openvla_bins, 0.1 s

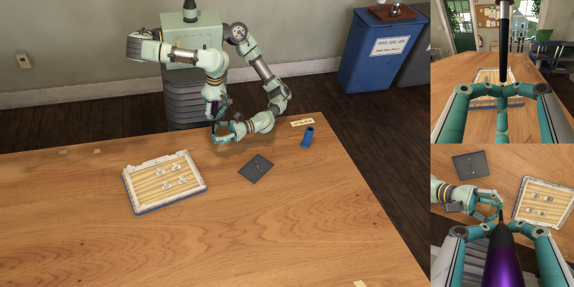R -9 -120 1309, -4 70 71, -99 7 -12, 24, tips 0 -22 144, 17 9 144, -17 9 144. L -13 -25 1406, -94 28 -19, -31 -93 17, 0, tips 0 8 131, 6 -4 131, -7 -4 131. Base. Camera 1165, 2 -68 -73

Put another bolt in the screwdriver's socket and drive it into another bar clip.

128 129 129 128 128 128 16 128 128 128 128 128 128 128 128 128 128 128 128 128 128 128 0 128 128 128 128 128 128 128 128 128 128 128 128
